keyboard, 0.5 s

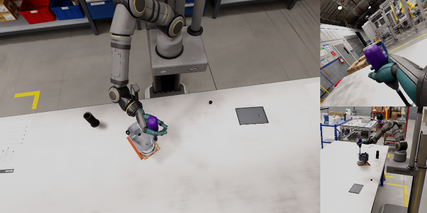R -8 589 224, 97 18 -13, -13 -1 -99, 0, tips 13 41 103, 18 62 104, 3 44 104. Base. Camera 870, -4 89 46, 100 4 0

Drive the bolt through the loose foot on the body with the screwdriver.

> f6 w1 l1 x1
